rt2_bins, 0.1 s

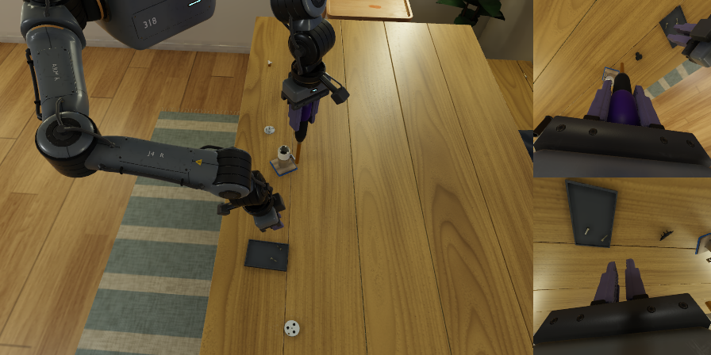R 575 -105 115, 10 33 -94, -87 48 7, 16. L 499 48 314, 0 0 -100, -17 -98 0, 34. Base. Camera 877 -418 918, -42 39 -81, 68 73 0

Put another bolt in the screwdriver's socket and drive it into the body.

0 132 124 127 120 135 107 213 128 128 128 128 128 128 255 128 128 128
